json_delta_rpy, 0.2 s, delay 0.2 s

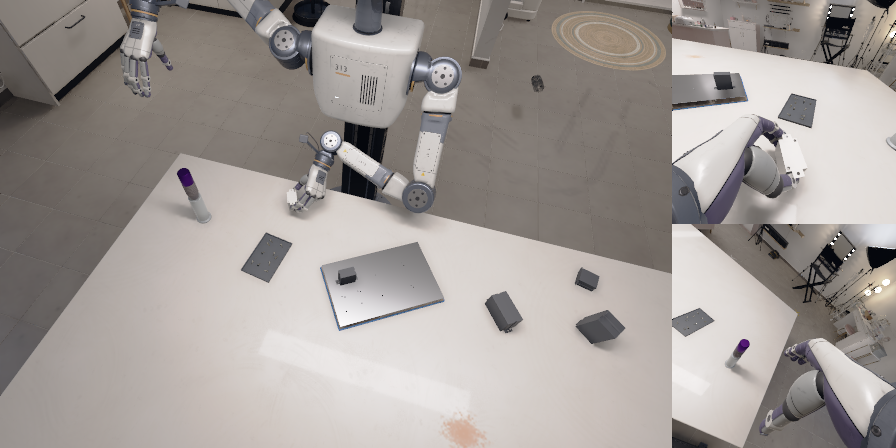R 344 -488 1169, 0 0 -100, 100 0 0, 96, tips 15 -12 123, 21 106 124, 4 106 125, -13 107 122, -28 104 102. L 355 -130 802, 34 -59 -73, -89 -46 -3, 41, tips 14 -18 124, 24 -74 125, 7 -75 125, -10 -43 56, -22 -42 51. Base. Camera 1046 200 1784, -54 -15 -83, -29 96 2

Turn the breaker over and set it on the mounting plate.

{"left": {"position": {"x": 2.4, "y": 3.2, "z": 3.3}, "rotation": {"roll": 8.8, "pitch": -1.8, "yaw": -6.5}, "grip": 0.27, "thumb": {"thumb_x": 1.2, "thumb_y": -0.4, "thumb_z": -0.9}}}
